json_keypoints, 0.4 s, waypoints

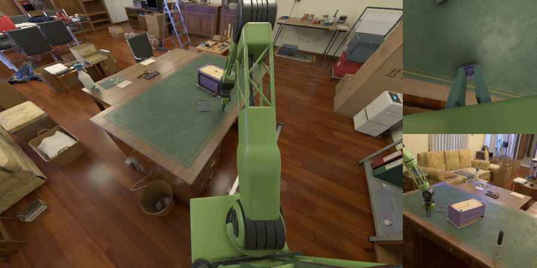R 873 -68 6, 0 0 -100, 100 -9 0, 17. Base. Head -5 50. Camera 17 188 737, 64 -6 -77, -9 -100 0
{"arm": {"points": [873.6, -67.9, 126.0, 854.8, -66.5, 6.1, 891.2, -70.0, 6.0]}, "base": [0.0, 0.0, 0.000], "head": [-0.088, 0.874]}

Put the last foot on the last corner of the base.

{"arm": {"points": [873.5, -68.0, 168.7, 863.0, -67.3, 48.7, 883.1, -69.2, 48.7]}, "base": [0.1, 0.0, 0.000]}
